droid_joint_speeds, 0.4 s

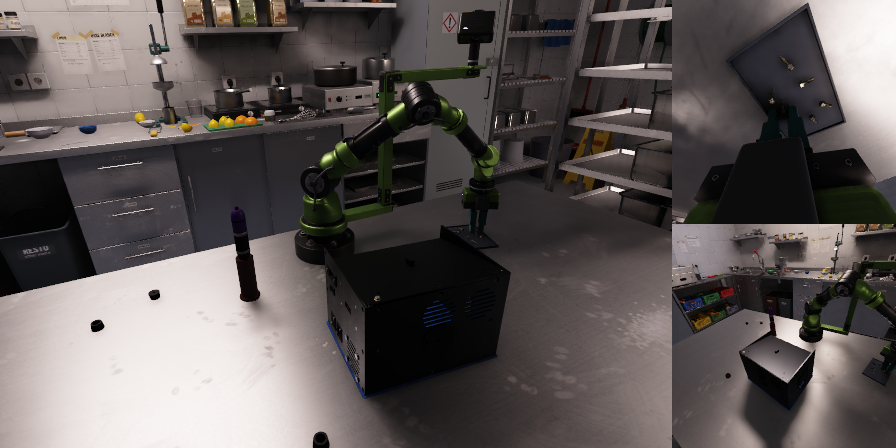R joints -43 48 43 95 -57 61 120, 129 442 18, 0 1 -100, -57 -82 -1, 15. Camera 886 -369 524, -83 38 -42, 43 90 -3

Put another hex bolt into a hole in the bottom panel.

[0.00, -0.01, 0.00, 0.00, 0.00, 0.01, 0.00, 1.00]
